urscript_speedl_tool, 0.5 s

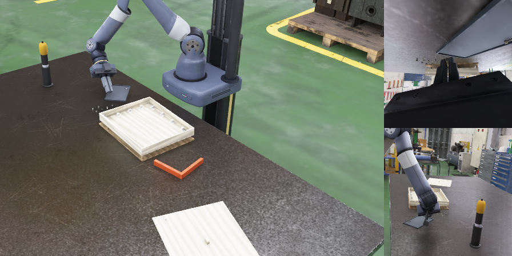R -322 1024 1905, 35 65 -67, 76 22 61, 6. Base. Camera 1062, 3 54 84, 100 -5 0

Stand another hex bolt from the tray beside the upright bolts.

speedl(in_tool([-0.013, -0.028, 0.021, -0.17, 0.31, -1.10]), a=5)
rq_move(247)
set_base([0.000, 0.000, 0.000])
